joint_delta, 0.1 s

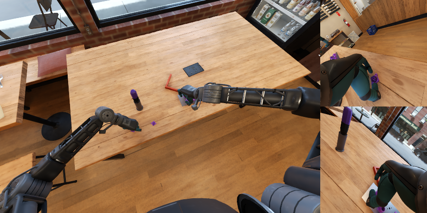R joints 97 69 -119 125 47 -44 56, 480 -231 117, 0 0 -100, 94 34 0, 19, tips 17 23 106, 17 71 108, 7 43 74, -10 40 66. L joints 41 43 -64 98 90 -71 -73, 408 112 3, 0 0 -100, 42 91 0, 20, tips 17 -23 107, 17 -71 108, 7 -44 74, -10 -40 66. Torso joints 320. Base. Head -15 66. Camera 218 -15 701, 40 -10 -91, -25 -97 0

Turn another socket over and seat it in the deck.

R500500500500500500500501t500500500i500500500m500500500r500500500 L497497498492498503494501t500501500m500500500r500500500 B500500500 E500500
